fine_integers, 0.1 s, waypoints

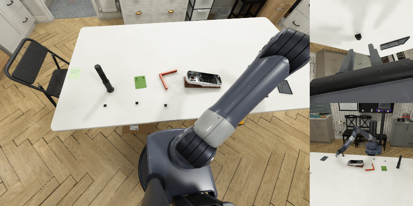R 339 -554 51, -24 -66 -72, 94 -34 0, 36. Base. Camera 5 146 676, 46 -4 -88, -10 -100 0
33933,-55392,5128,21027,14742,-8549,3583,0,0,0

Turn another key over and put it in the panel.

33933,-55392,4528,21061,14690,-8510,3283,-17,60,-1
